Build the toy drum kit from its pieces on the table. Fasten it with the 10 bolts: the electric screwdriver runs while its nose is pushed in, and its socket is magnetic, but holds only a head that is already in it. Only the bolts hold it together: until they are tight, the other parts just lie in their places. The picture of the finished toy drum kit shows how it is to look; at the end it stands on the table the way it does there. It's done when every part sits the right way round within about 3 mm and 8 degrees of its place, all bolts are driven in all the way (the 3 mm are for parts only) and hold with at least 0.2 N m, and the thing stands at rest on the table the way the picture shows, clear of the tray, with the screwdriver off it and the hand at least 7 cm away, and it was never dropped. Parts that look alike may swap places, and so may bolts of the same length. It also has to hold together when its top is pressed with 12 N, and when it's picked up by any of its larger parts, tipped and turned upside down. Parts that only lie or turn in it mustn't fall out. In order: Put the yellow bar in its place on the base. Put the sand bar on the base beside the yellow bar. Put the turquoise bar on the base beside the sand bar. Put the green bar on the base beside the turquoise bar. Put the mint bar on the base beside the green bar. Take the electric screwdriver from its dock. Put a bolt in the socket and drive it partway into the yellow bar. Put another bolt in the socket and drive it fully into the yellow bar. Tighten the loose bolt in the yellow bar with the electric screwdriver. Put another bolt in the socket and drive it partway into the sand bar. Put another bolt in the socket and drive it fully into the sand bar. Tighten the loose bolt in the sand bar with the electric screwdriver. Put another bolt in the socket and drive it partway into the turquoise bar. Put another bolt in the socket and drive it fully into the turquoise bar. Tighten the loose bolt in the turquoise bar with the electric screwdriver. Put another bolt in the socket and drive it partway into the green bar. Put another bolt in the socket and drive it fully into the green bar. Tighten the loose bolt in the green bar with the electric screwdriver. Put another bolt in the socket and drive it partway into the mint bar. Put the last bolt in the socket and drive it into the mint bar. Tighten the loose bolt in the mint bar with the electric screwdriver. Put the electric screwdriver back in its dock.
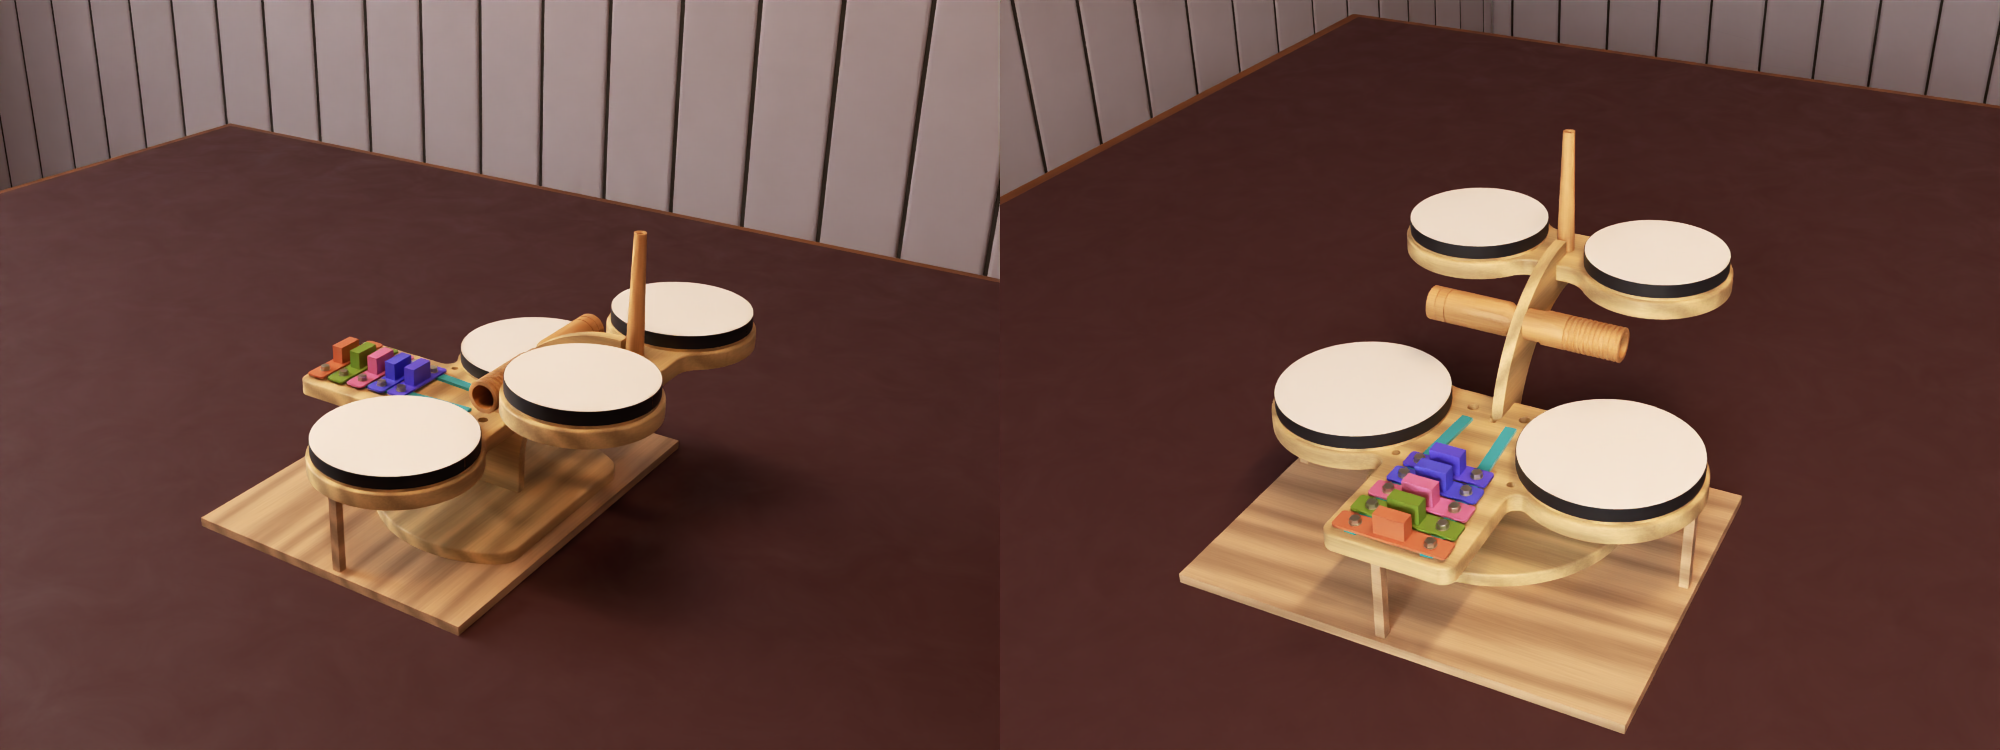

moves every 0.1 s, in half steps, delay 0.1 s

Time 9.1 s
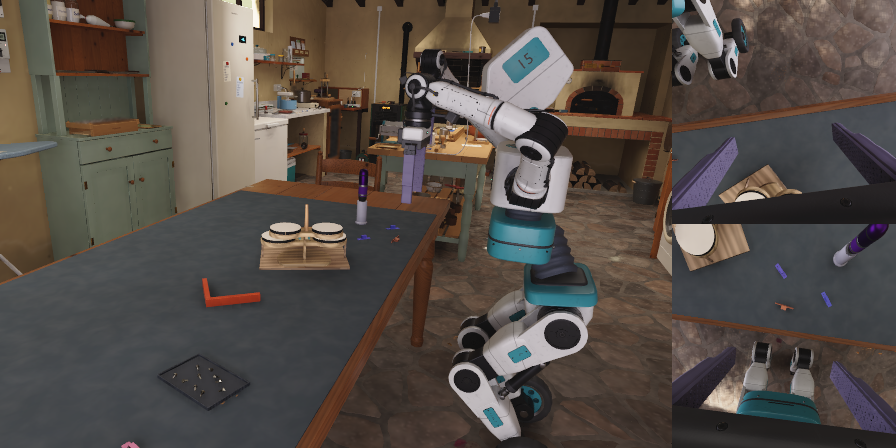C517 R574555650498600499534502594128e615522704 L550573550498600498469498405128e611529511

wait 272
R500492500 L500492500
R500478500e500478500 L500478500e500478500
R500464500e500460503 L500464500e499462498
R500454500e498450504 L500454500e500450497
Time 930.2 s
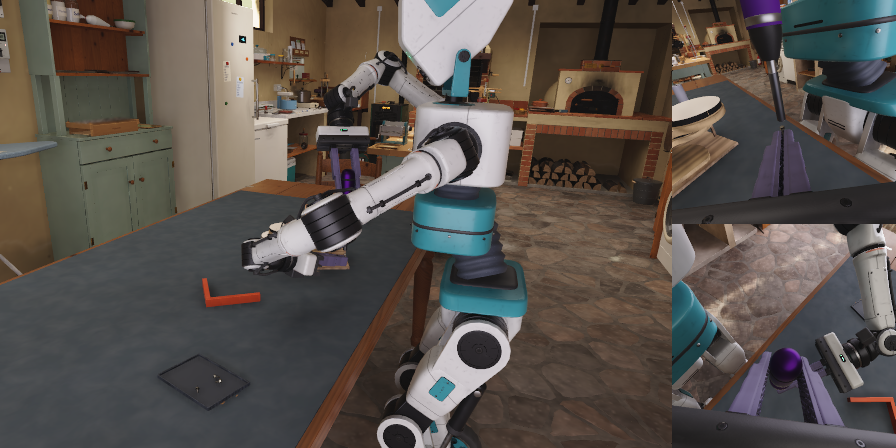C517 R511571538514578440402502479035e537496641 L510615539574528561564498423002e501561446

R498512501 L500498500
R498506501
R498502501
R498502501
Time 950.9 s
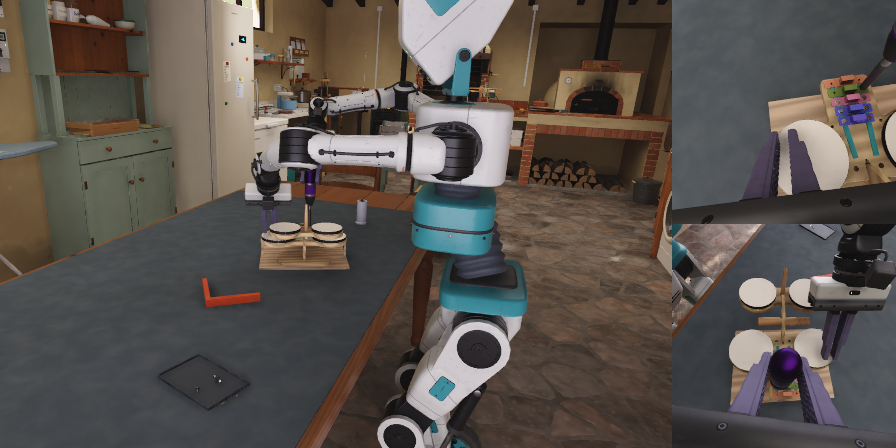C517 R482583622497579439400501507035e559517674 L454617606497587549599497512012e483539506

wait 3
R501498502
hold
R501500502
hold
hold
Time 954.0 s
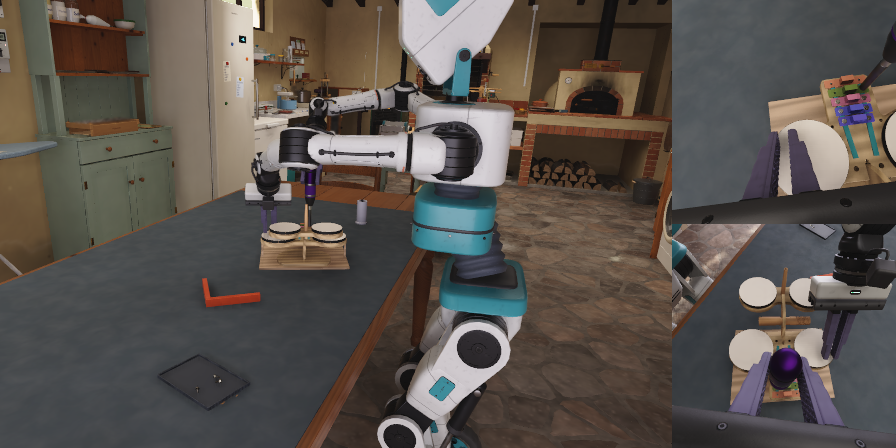C517 R483583622497579439400501507035e559518675 L454617606497587549599497512012e483539506

R500512500
R500514500
hold
R500510500
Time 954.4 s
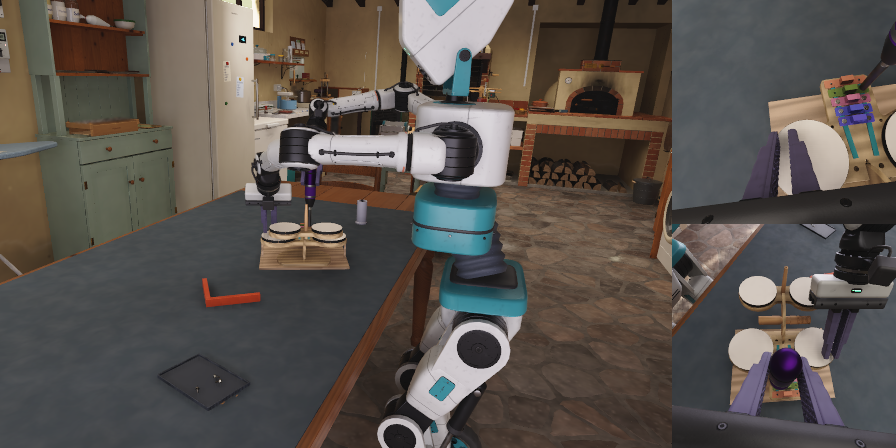C517 R483584622496579439400501507035e559518675 L454617606497587549599497512012e483540506

hold
R500510500
hold
hold
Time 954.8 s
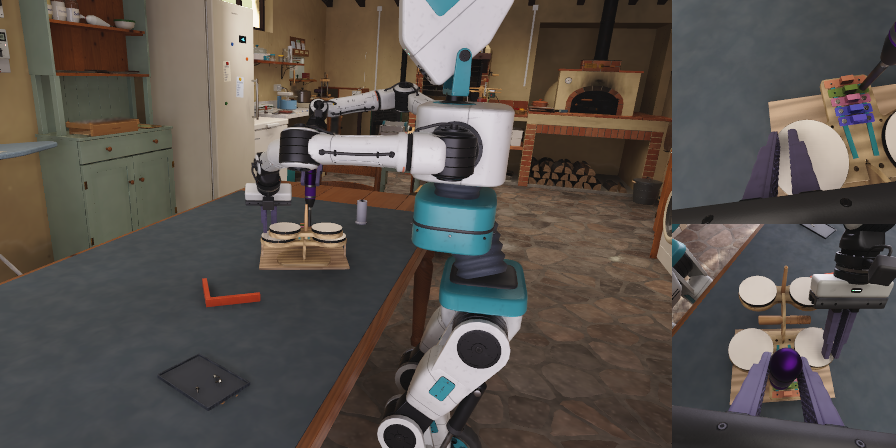C517 R483584622496579439400501507035e559518675 L454617606497587549599497512012e483540506

R500510500
hold
R500510500
hold
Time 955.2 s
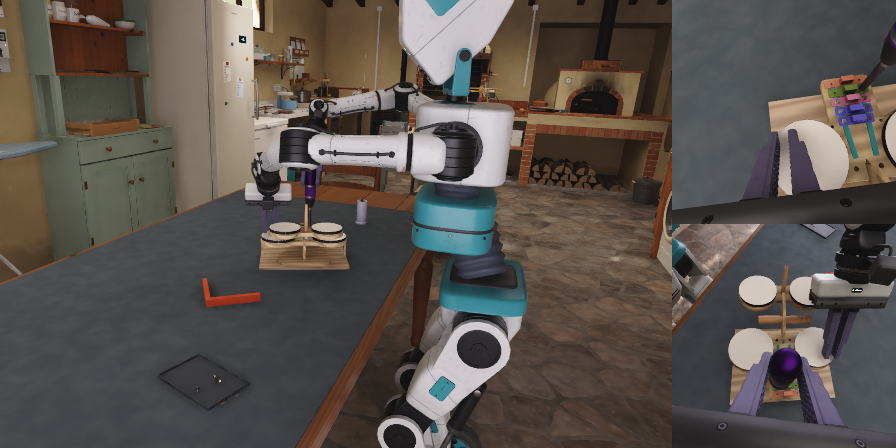C517 R483584622496579439400501507035e559518675 L454617606497587549599497512012e483540506

R500506500
R500502500
R500494500
R500486500
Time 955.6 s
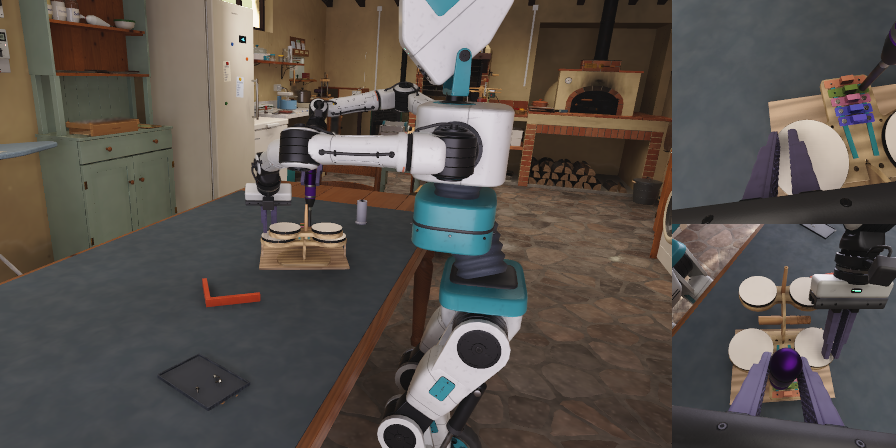C517 R483584622496579439400501507035e559518675 L454617606497587549599497512012e483540506

R499480498
R499472498
R498480501 L502510499
R498490501
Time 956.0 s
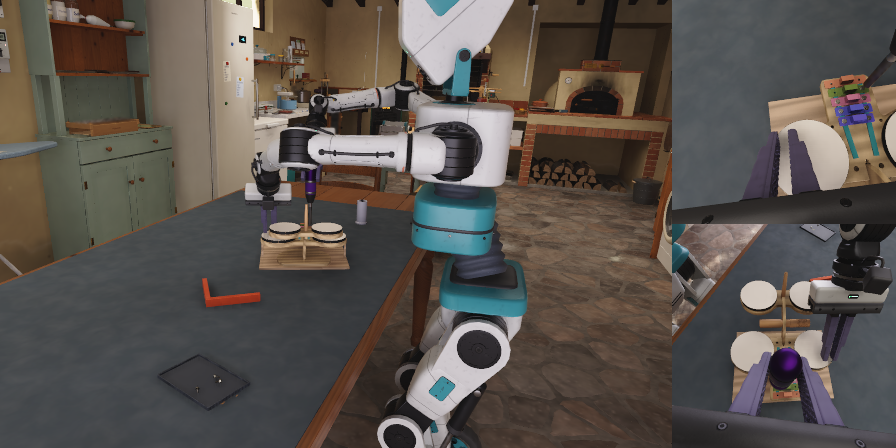C517 R483580622497579439400502507035e559516674 L454617606497587549599497512012e483539506

hold
hold
hold
hold
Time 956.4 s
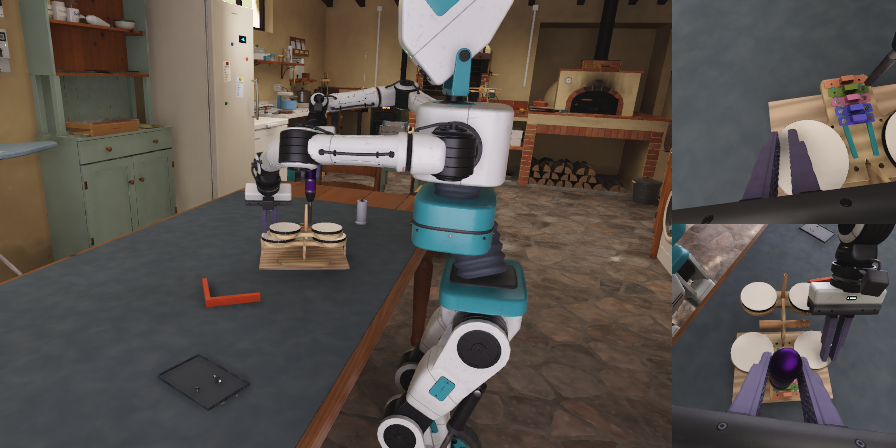C517 R483580622497579439400501507035e559516674 L454617606497587549599497512012e483539506

hold
hold
hold
hold
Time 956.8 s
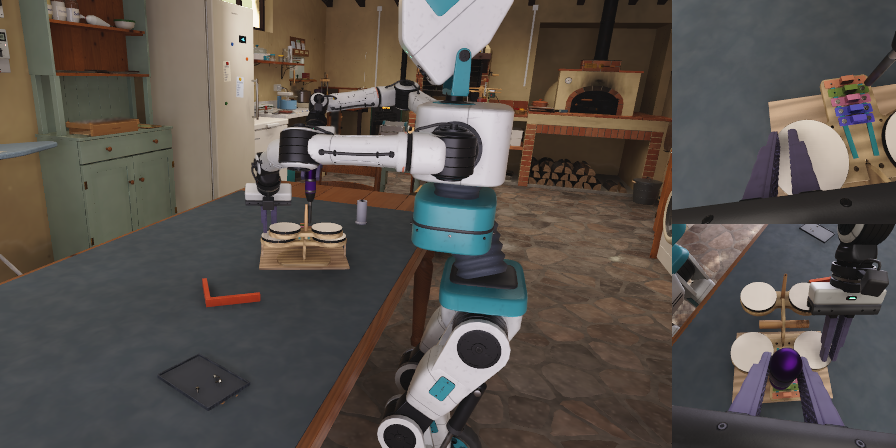C517 R483580622497579439400501507035e559516674 L454617606497587549599497512012e483539506

hold
hold
hold
hold
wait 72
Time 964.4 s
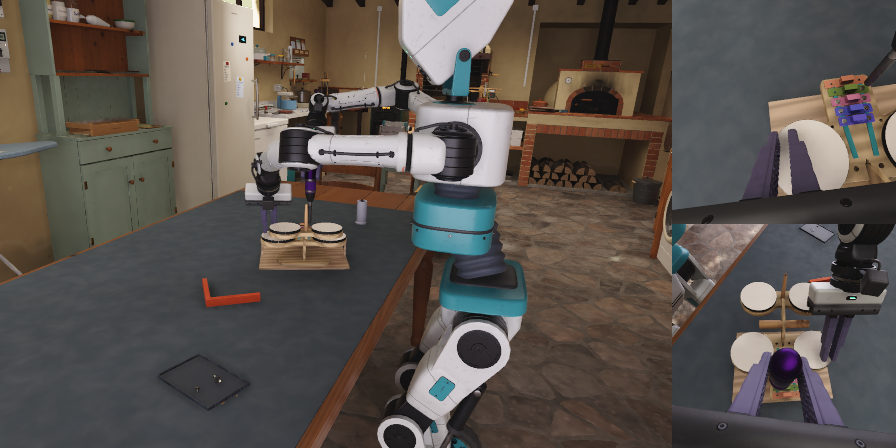C517 R483580622497579439400501507035e559516674 L454617606497587549599497512012e483539506

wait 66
L502508499
R500490500 L502500499
R499480498 L500486497
R504468482498498501500 L500466483
R513458460498494501500 L500450463497500500500
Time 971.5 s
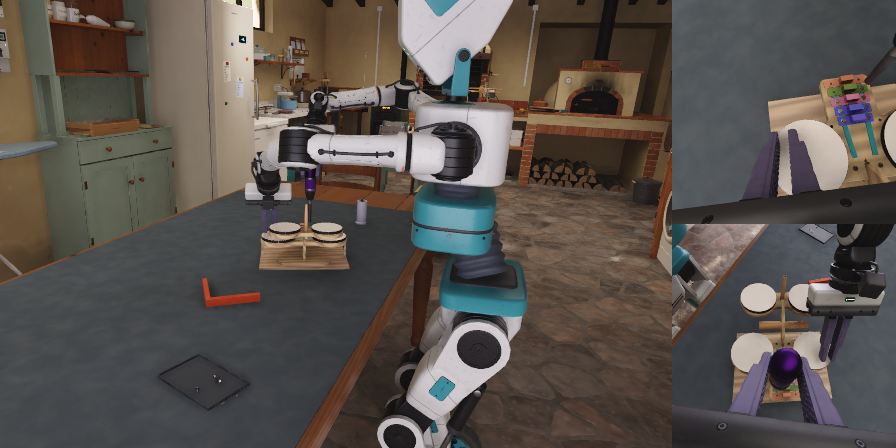C517 R483577622497579438400501507035e560515674 L454615606497587549599497511013e483537504

R522450439500490500500 L498444437494500499500
R527446425500486500500e491464482 L497440418493500498500e499452431
R530450416500484500500 L497444408492500499500
R532458412500484500500 L497448405490500497500
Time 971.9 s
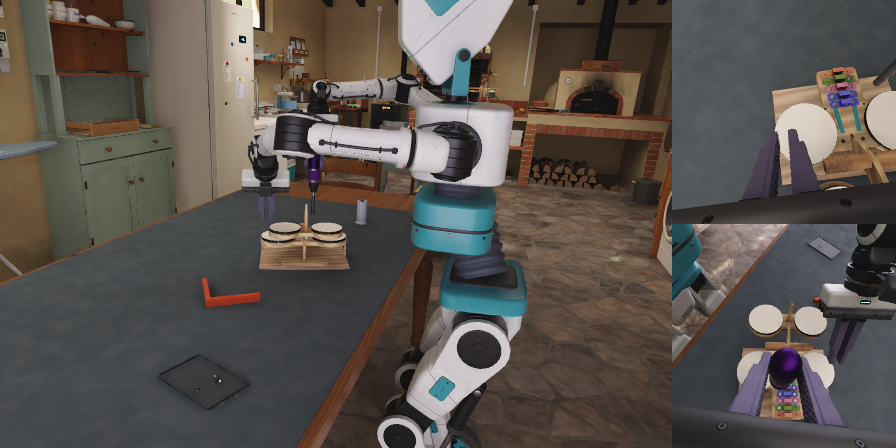C517 R487567608502579438400501499035e558508671 L453603591497589546599497512013e482528490

R532466409500484500500 L497454402490498497500
R534472408499484498500 L497462398490498497500
R534478405497482500500 L496468394490500497500e521476427
R531484405498482501500 L496474394490500497500
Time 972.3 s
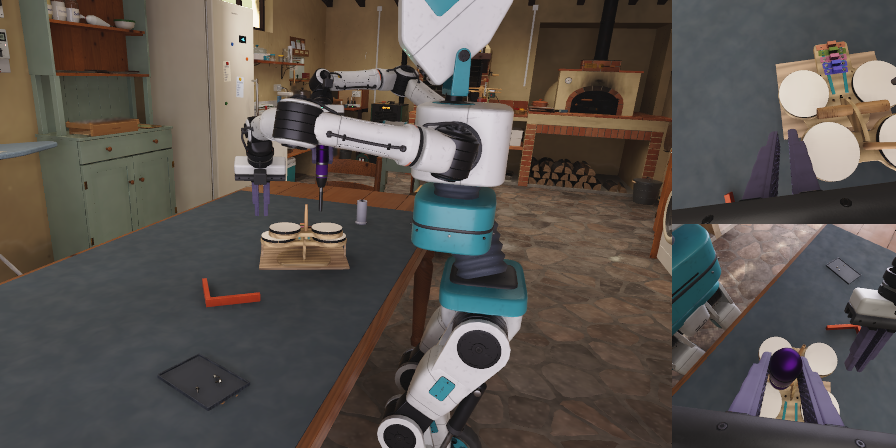C517 R495560588510579439401501486035e553503665 L452593570497592540599497514013e486522473

R533490406500482500500e467476459 L496480394489500498500
R533494403499484498500 L496482391489498498500
R533502403497484500500 L497490388489498498500
R533510403498482501500 L495498389490500497500
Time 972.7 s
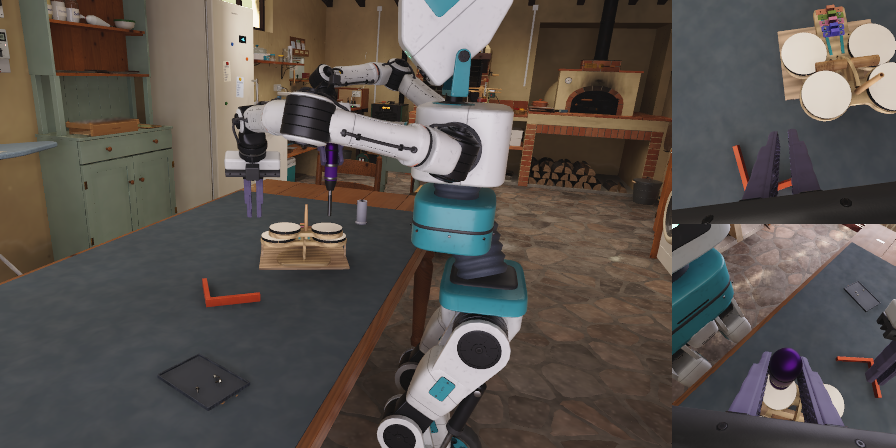C517 R501558569517579441403501475035e547500658 L452589549498594534599497515013e490520461

R531518407500484500500 L494502390490500497500e534504442
R531526410500484500500 L496504391489498498500
R528534420498486501500 L496508391489498498500
R523538431498488501500 L495510389489498498500
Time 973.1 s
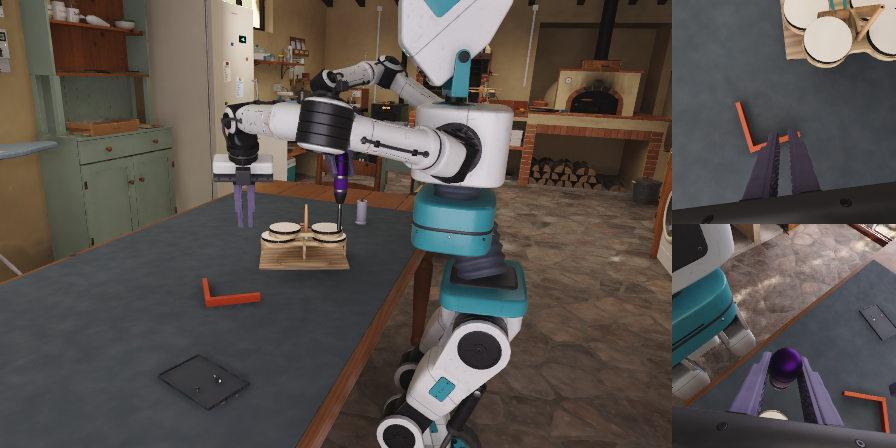C517 R509563546525579444408501461035e536499643 L451589522498596527599497516013e500523444

R515534457499492498500 L494514390489500498500
R506526481 L495516392490500497500e534508462
R500514497 L496520394490498497500
L496522394489498498500
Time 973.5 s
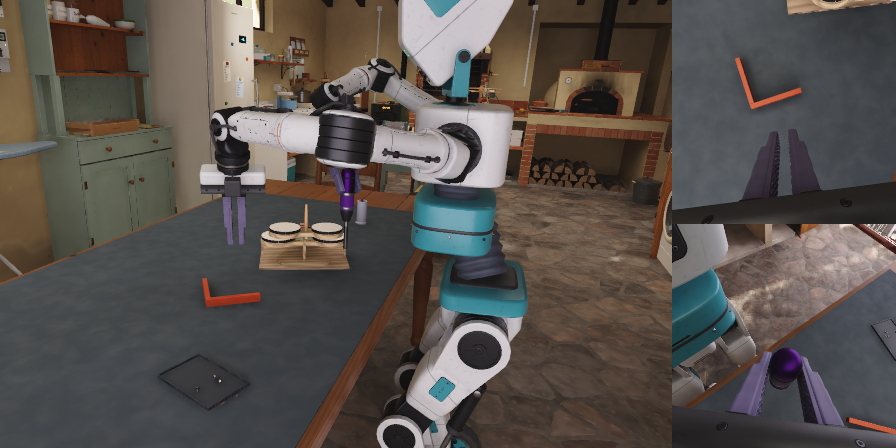C517 R511570538528578444410502457035e532502638 L449592498500598521599497517013e508525435

L498530392489498498500
R498498501 L496534396489498498500
L496538401490498497500
L496544404492498499500
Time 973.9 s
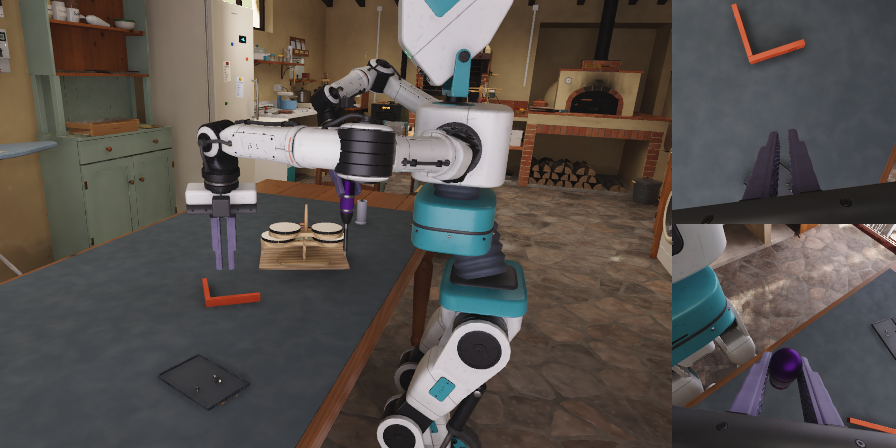C517 R511571538528578444410501457035e532502638 L448599476501599513598497518013e515530429

L496550404490498500500e519510486
L497554405490500500500
L494556408492500499500
L497564408492498499500
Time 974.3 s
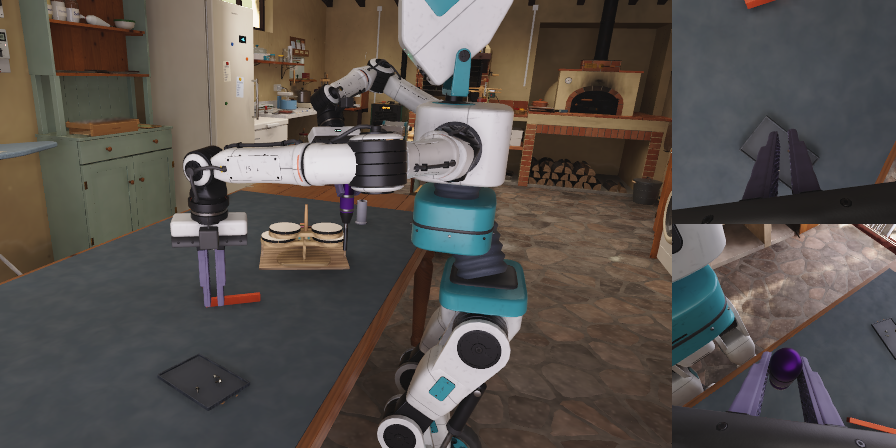C517 R511571538528578444410501457035e532502638 L448610455502600507598497519013e518533427

L496566414492498499500
L497568418492498499495
L497562428493500500500
L496556438494500502500
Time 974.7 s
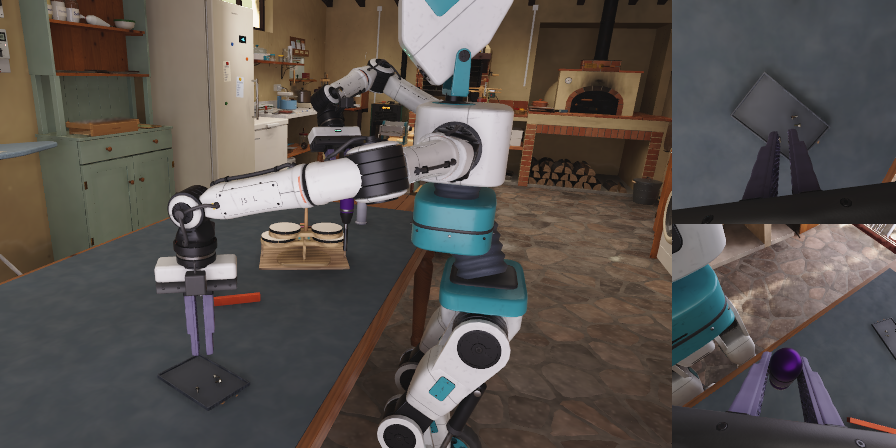C517 R511571538528578444410501457035e532502638 L447625436503600502598496521013e516536428

L497544462
L499534486
L500520497
hold
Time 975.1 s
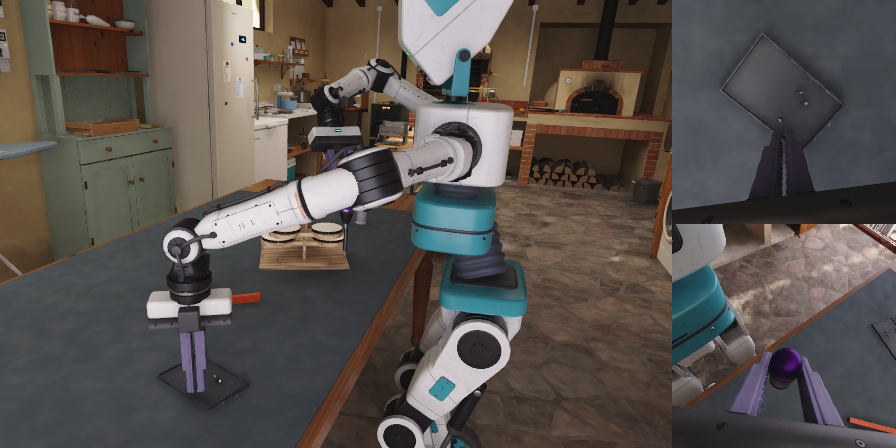C517 R511571538528578444410501457035e532502638 L447634429503600500598497521005e515538429

hold
hold
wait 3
L500500500499500498500
hold
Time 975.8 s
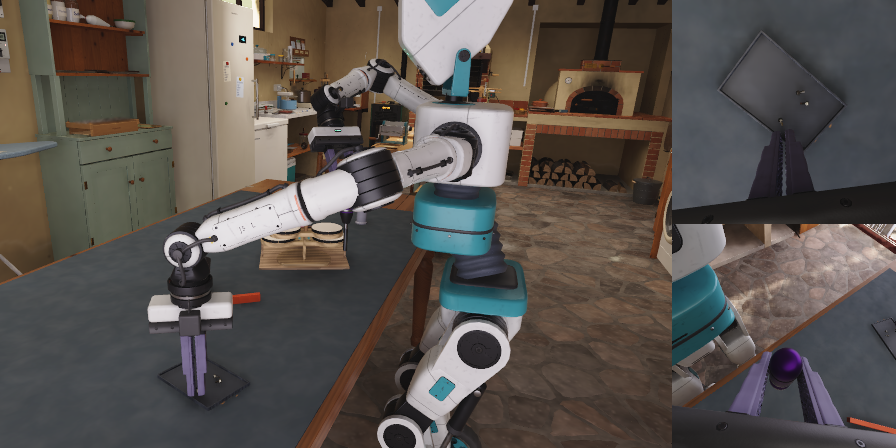C517 R511571538528578444410501457035e532502638 L447634429503600500598497521005e515538429

hold
hold
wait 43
L500500503500498500500
L499500508501492502500
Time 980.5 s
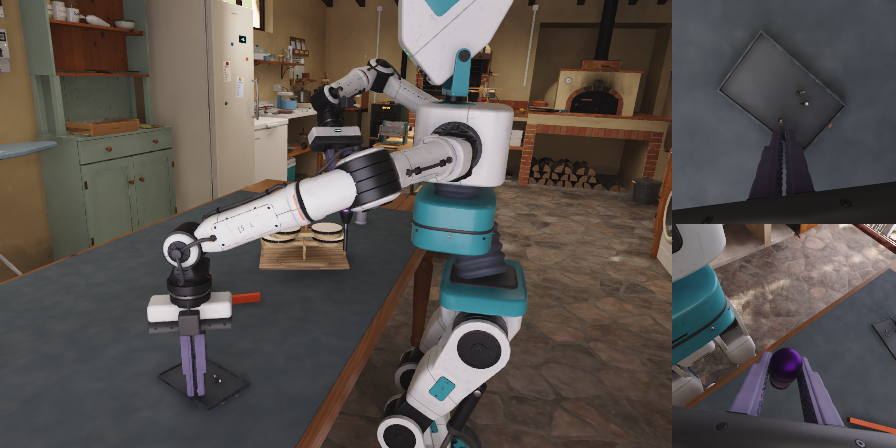C517 R511571538528578444410501457035e532502638 L447634429503600499598497521005e514538429

L497500512501486502500
L496502515498484501500e495492504
L496504515498486501500
L497506510500490500500
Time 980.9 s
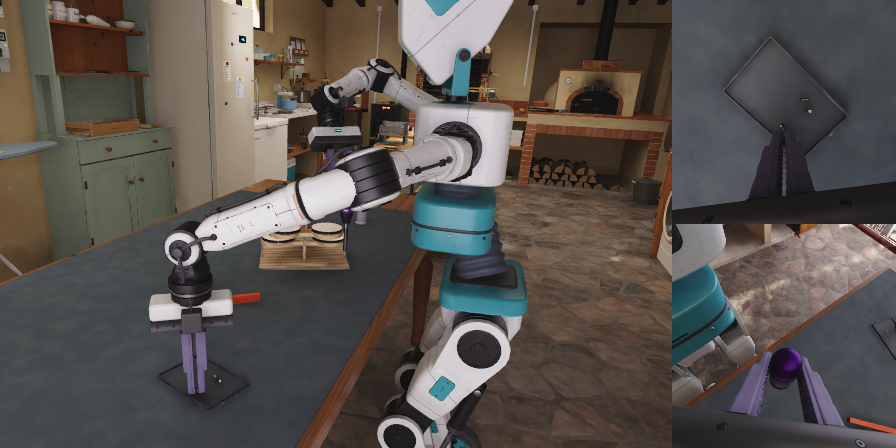C517 R511571538528578444410501457035e531501638 L446634432502600499595498530005e514537429

L500510503
L500508500
L500506500
L498504507
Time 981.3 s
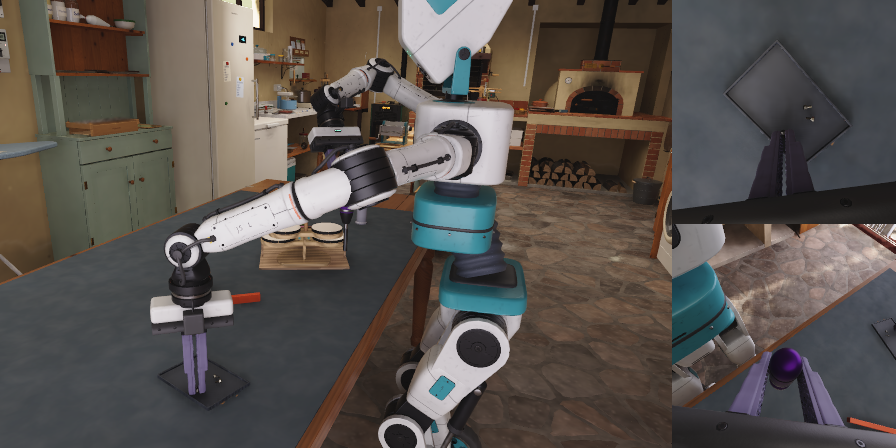C517 R511571538528578444410502457035e531501638 L446636433503600500594498533005e513538430

L495502514500500500497
L496502518
L494502519
L494502519500500500509
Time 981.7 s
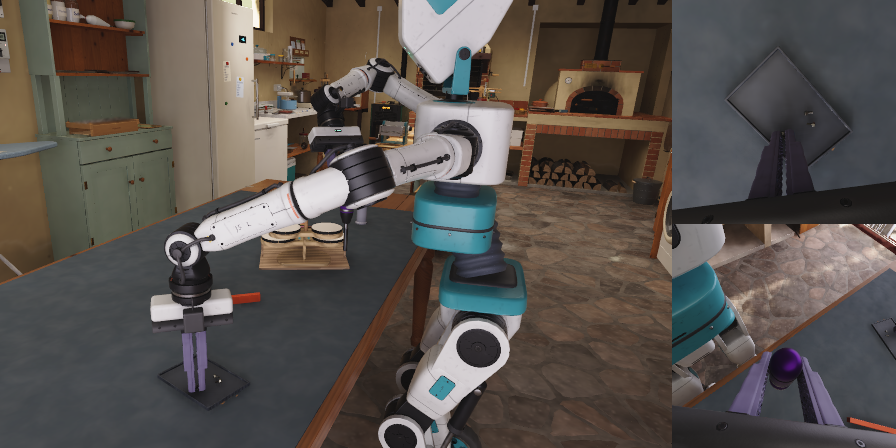C517 R511571538528578444410501457035e531501638 L445636436502600500594498533005e512538431

L497506520
L496506518
L495504514
L498498507
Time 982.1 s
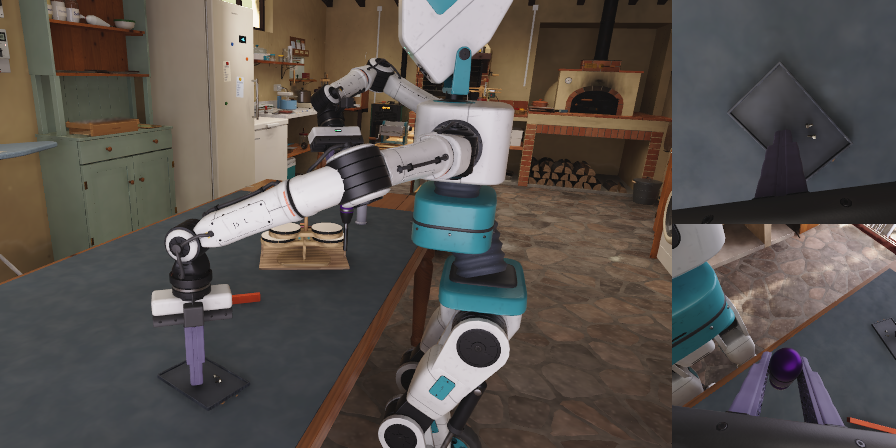C517 R511571538528578444410501457035e531501638 L444636440502600500594498534000e511538432

L500492500500502500508
L503490488
L508492477
L508498474
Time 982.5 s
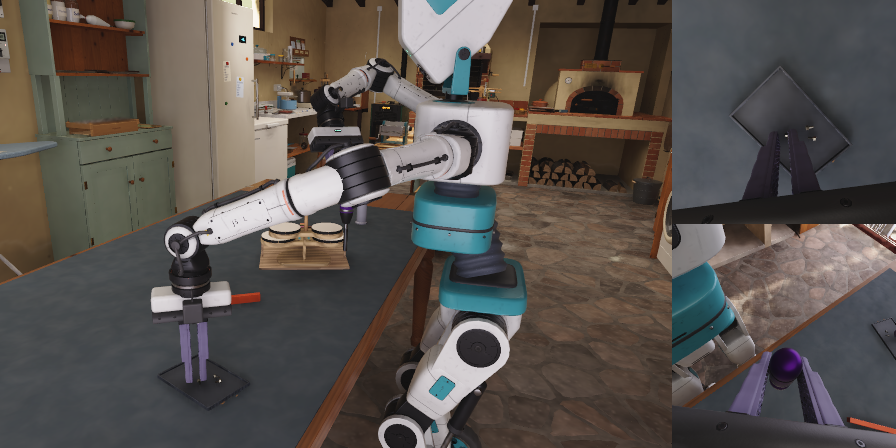C517 R511571538528578444410501457035e531501638 L444634439502600500595498533013e512538431

L507500480
hold
hold
L500500500
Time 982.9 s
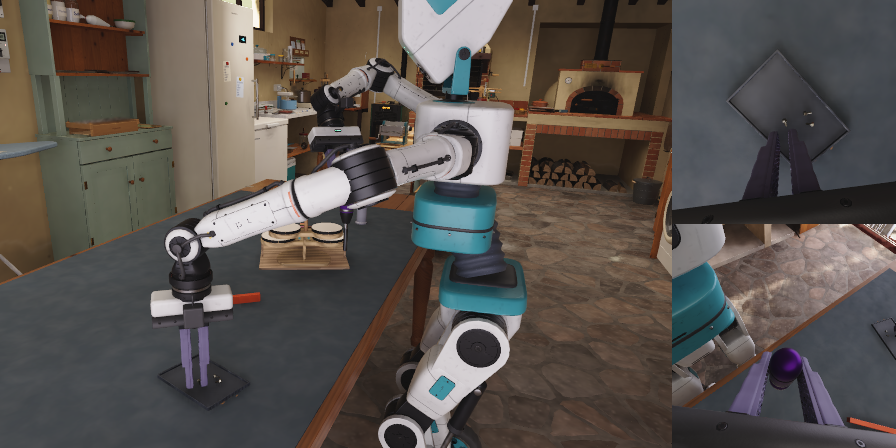C517 R511571538528578444410501457035e531501638 L445634435502600500594498533013e513538430

hold
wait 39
L501500502500494500497
L504502505500486500507
L503504508500484500500
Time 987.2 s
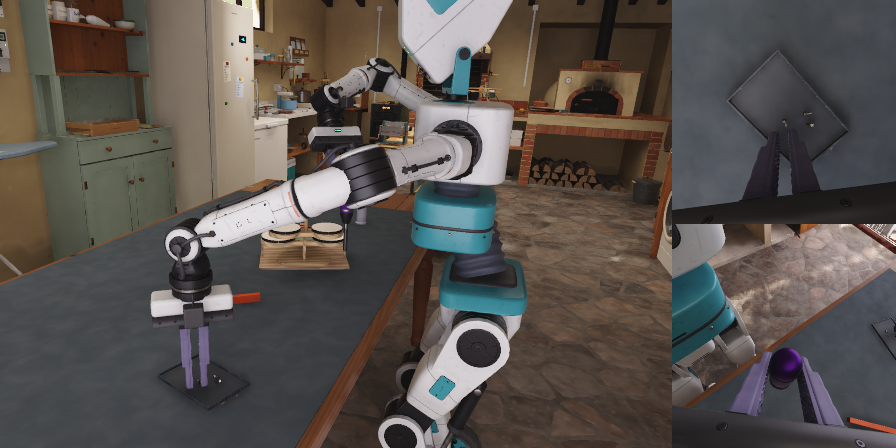C517 R511571538528578444410501457035e531501638 L445634436502600500593498536012e513538430

hold
L502502503500496500500
L504504505500492500500
L502508503500492500500
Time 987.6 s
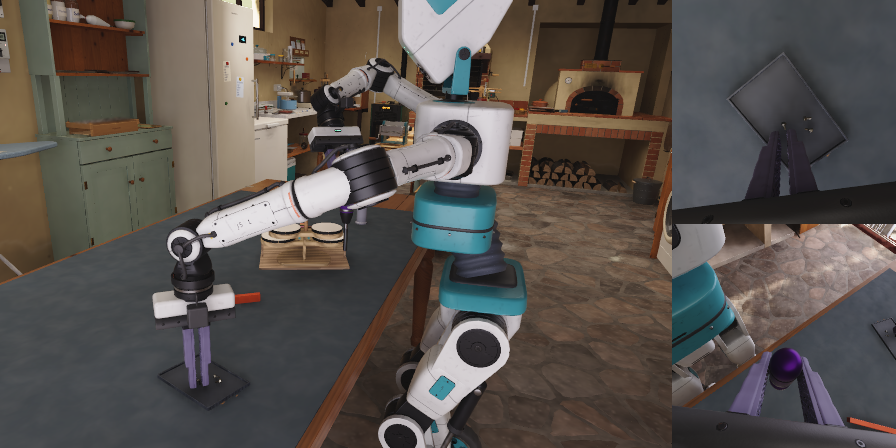C517 R511571538528578444410501457035e531501638 L446635437503600500591498542010e513538430

L501510502500496500500
L500510500
L498508501
hold
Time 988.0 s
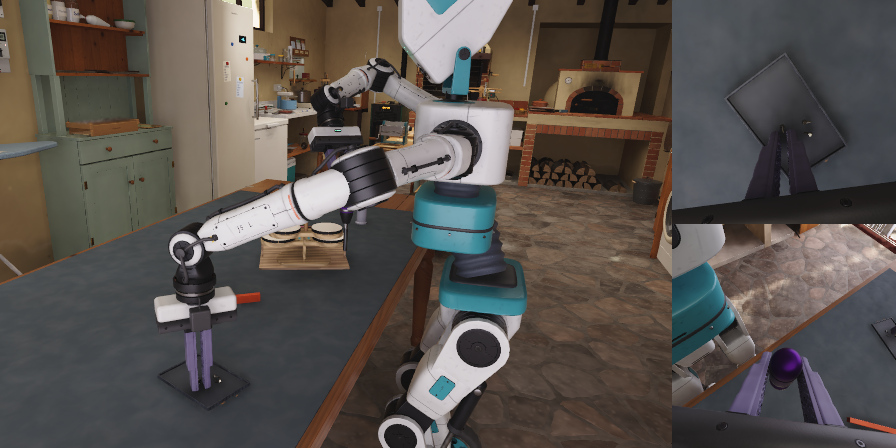C517 R511571538528578444410501457035e531501638 L446637437503600500589498545010e513538430

L501502502
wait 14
L500502500500500500503
L500502500500500500503
L500502500500500500497
hold
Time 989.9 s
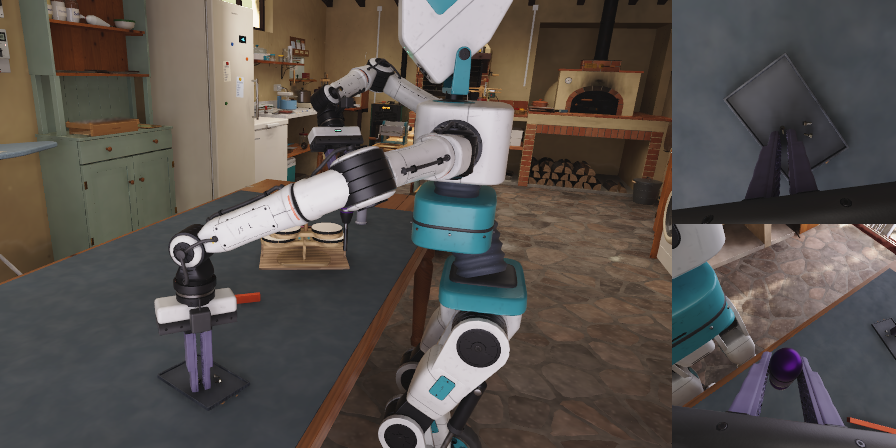C517 R511571538528578444410501457035e531501638 L446637437502600500589498545009e512539430

hold
hold
hold
hold
L500502500500500500495
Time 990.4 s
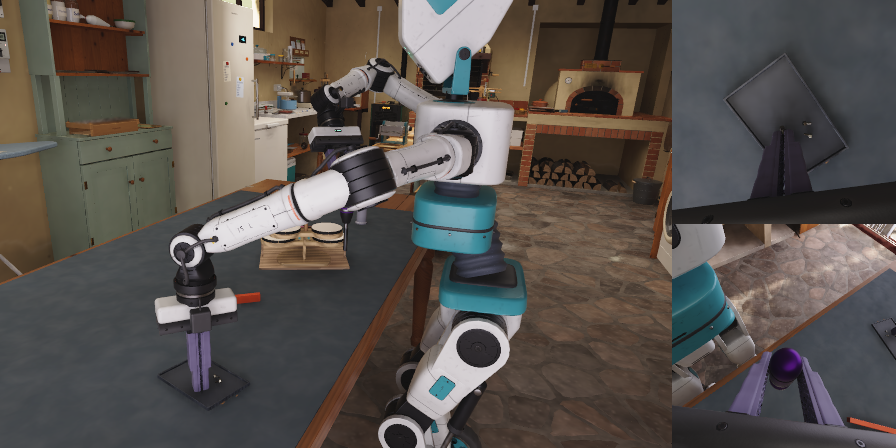C517 R511571538528578444410501457035e531501638 L446637437502600500589498545003e513539430

hold
hold
hold
hold
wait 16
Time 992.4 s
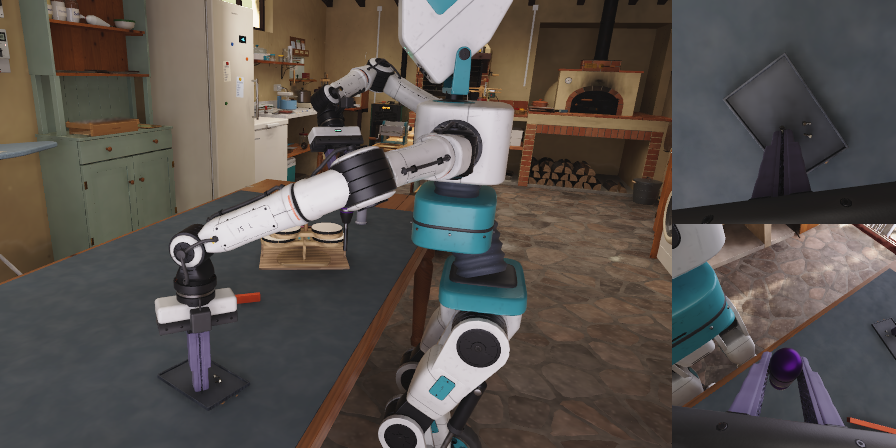C517 R511571538528578444410501457035e531501638 L446637438502600500589498545002e513539430

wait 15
L499500498
R499498498500508500500 L499488498
R497498500500518500500 L502476503500502500500
R498496501500524500500 L513470525501510502500
